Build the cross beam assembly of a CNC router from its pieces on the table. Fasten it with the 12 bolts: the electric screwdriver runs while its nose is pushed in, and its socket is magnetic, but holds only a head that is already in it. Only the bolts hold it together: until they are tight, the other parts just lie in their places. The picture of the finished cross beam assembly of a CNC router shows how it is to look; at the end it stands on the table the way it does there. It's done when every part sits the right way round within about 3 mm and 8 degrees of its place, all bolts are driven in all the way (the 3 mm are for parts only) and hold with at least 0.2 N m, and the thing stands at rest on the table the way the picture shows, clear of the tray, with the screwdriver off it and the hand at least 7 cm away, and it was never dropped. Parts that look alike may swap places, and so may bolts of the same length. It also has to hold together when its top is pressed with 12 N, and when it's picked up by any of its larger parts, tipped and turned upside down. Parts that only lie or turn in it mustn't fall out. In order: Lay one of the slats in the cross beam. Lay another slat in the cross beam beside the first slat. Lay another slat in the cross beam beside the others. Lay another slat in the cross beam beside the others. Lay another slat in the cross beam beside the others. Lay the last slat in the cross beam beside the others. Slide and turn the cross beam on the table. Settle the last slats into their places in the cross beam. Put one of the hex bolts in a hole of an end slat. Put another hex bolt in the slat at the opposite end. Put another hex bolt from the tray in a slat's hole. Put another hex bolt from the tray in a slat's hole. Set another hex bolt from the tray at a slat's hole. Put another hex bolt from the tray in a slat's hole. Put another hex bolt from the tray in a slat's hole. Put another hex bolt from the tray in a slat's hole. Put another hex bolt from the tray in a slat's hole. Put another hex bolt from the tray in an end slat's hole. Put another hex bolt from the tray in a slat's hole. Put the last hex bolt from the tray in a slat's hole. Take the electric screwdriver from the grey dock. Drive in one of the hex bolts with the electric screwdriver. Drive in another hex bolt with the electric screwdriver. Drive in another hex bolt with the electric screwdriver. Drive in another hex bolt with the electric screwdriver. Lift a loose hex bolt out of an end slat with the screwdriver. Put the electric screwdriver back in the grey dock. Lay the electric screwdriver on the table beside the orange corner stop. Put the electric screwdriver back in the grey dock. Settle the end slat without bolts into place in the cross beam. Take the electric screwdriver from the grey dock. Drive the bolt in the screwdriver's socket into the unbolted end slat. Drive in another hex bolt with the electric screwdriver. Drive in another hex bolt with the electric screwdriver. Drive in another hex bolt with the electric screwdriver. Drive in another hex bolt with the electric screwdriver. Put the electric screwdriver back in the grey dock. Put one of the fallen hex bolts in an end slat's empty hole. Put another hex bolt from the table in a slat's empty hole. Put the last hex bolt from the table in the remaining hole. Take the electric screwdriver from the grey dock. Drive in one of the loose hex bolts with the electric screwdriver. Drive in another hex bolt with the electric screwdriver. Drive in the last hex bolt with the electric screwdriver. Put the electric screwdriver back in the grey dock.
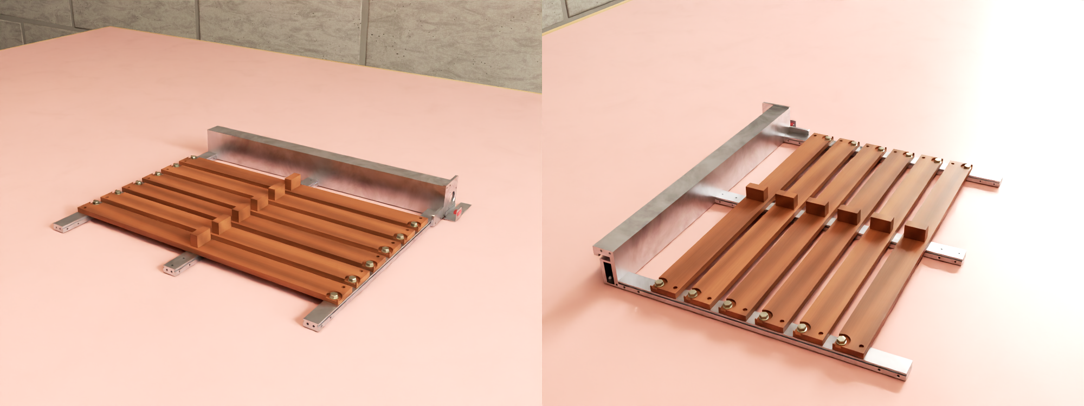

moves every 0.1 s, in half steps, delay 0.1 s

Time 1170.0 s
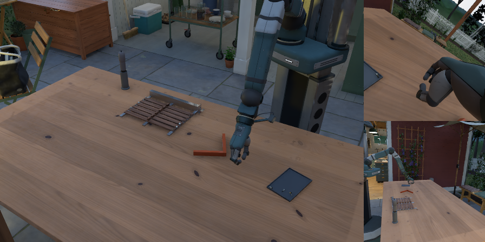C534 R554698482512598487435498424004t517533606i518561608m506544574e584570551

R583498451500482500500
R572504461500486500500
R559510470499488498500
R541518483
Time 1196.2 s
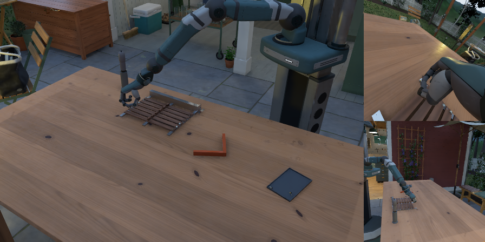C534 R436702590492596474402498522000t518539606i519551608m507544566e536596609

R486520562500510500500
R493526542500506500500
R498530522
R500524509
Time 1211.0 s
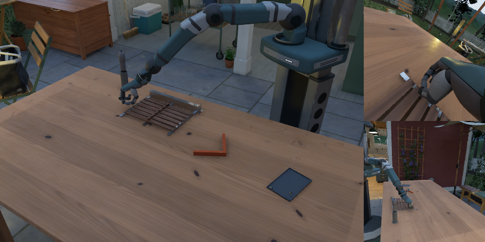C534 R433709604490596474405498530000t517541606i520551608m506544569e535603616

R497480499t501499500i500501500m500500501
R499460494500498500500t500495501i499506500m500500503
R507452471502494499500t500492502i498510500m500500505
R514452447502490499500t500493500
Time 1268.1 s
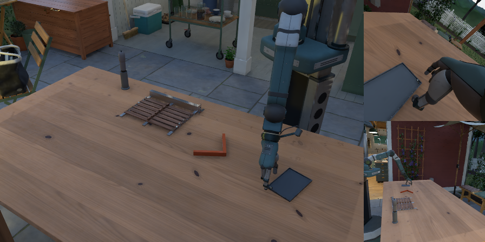C534 R578707472519598496446507416049t516505623i515594625m506543574e595578543

R518510517t499498500
R508516507t498499500
hold
hold
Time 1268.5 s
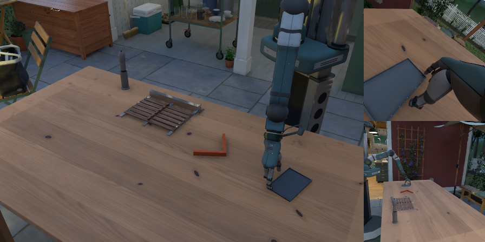C534 R581709476521598500446511417054t516500624i515594625m506543574e596578543

R504498503
R504496503
R505496502
R504498500500498500500
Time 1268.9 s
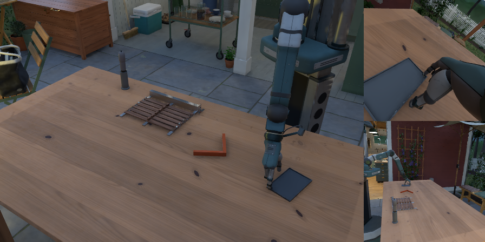C534 R582709476521598500446511417055t515499624i515594625m506543574e596578543

R504498500
R507498501
R507500501
R505500502
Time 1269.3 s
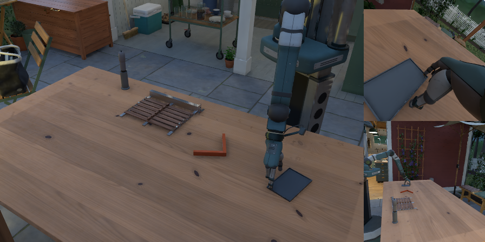C534 R583709476521598500447512416055t515499625i515594625m506543574e597577543

R505502502500498500500
R506502503
R505502504
R505502504
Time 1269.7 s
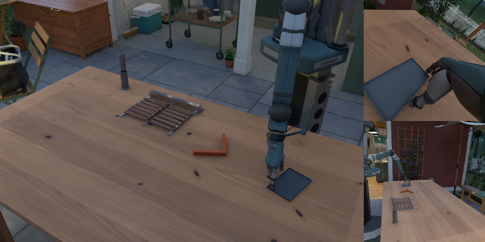C534 R584709477521598500448511416055t515499625i515595625m506543574e597577543

R503496501
R499490498
R499484498
R494484497498500501500t500505499i500494497
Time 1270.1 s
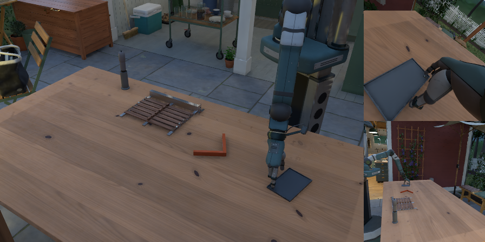C534 R585708477521598500448511416055t515499625i515595625m506543574e598576543

R476492486489498506500t500509494i500488489
R461502478482498509500t500512487i501486483
R462512480484500509500t501511484i501489486
R473516487489500506500t501511488i501490493
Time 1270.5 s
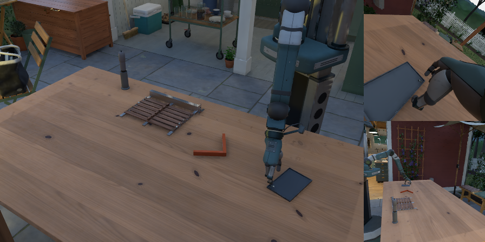C534 R580706474517598494448503415038t515509619i516581615m506543574e596577543

R486508494t501512493i501490498
Ri502488500
Rt501510499i501490500
Ri501495500
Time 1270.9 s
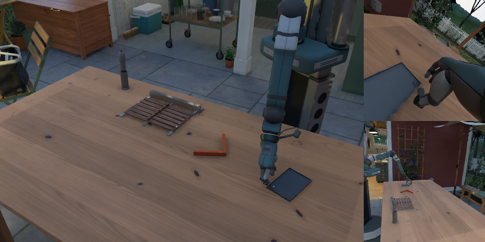C534 R576708472514598489448498415018t517523606i517568608m506543574e594580543

Rt501505500i500497499
R500500500t500501500
Rt499497499i500495498m500500498
Rt500500499i501494498m500500497
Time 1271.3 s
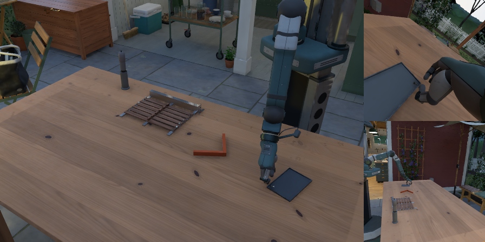C534 R576708472514598489448498415008t518530606i518562608m506543574e594580543

Rt500502498i501494498m500500497
Rm500500497
Rt500503499m500500497
Rt500498502i499505502m500500499
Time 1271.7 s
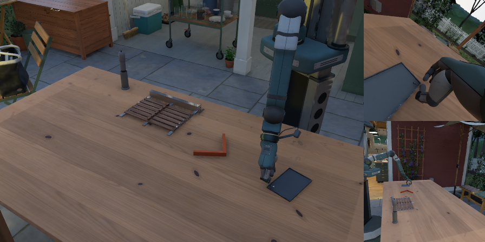C534 R576709472514598489448498415004t517531604i519556605m506543570e594580543

Rt500502502m500501503
hold
Rm500500502
Rm500500502
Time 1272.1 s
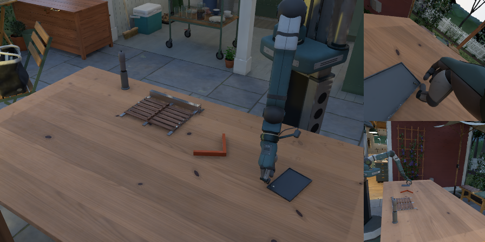C534 R576709472514598489448498415005t517533606i518561608m506544572e594580543

hold
Rm500500502
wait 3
R506498506504500498500t499489500i498511500
R516492517512502493500t497481505i497522507
R519490519513504491500t498480513i496528517
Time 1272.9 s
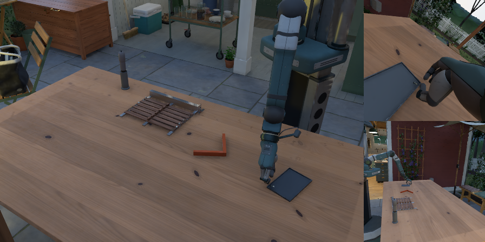C534 R577708472515598490448499415008t517531607i518564608m506544574e594579543

Rt499476516i499522515
R509498509505500497500t502484512
R519498519509500495500t501490505
R523502526509500495500t500497501
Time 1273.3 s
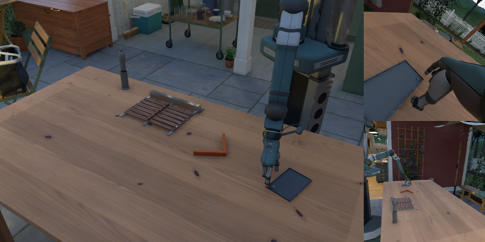C534 R580707475519598497446508416051t516503623i515594625m506544574e595576543

R515510519t500498500
R506514506t499499500
hold
R503502501
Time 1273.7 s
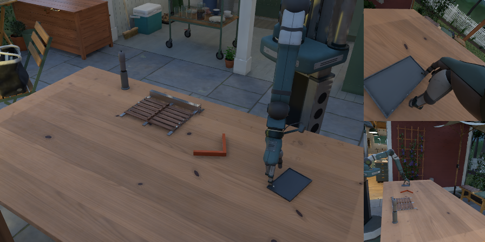C534 R583709479521598500447512416054t516499624i515594625m506544574e596576543

R504500500
R504502498
R505502497500498500500
R506500499
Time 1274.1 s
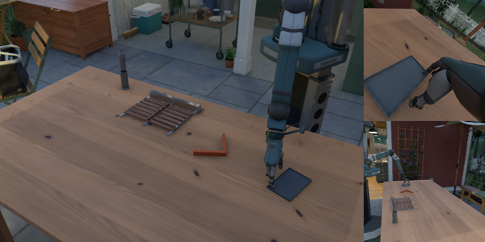C534 R584709479521598500447512416055t515499624i515594625m506544574e597576543

R506500499
R505500497500498500500
R507498496
R508498498
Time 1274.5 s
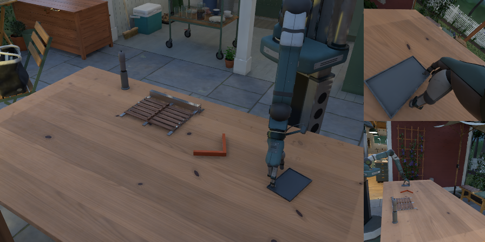C534 R585709479521598501448512415055t515499624i515594625m506544574e597576543

R507500501
R506500499500498500500
R506500499
R508500498
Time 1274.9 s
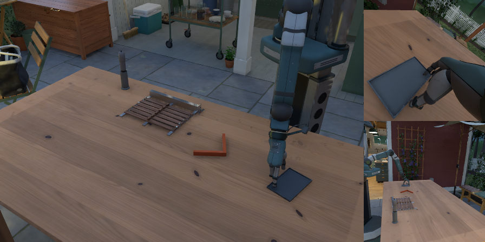C534 R587709478521598501449512415055t515499624i515594625m506544574e598576543

R508500498500498500500
R507500496
R505498497
R505498497500498500500
